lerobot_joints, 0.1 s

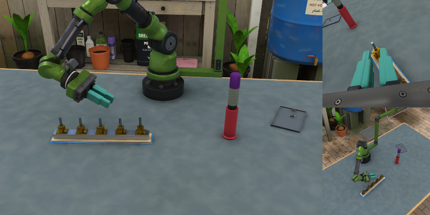R joints 40 40 -11 99 12 119 -1, 341 -136 134, 21 90 -39, 94 -30 -18, 15. Camera 1293 145 668, -86 -10 -50, -11 99 -1
{"j1.pos": 40.3, "j2.pos": 40.3, "j3.pos": -10.6, "j4.pos": 99.5, "j5.pos": 12.4, "j6.pos": 119.4, "j7.pos": -0.5, "grip.pos": 16}

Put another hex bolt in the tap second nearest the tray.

{"j1.pos": 29.9, "j2.pos": 38.0, "j3.pos": -12.1, "j4.pos": 100.4, "j5.pos": 13.4, "j6.pos": 114.9, "j7.pos": 9.6, "grip.pos": 16}
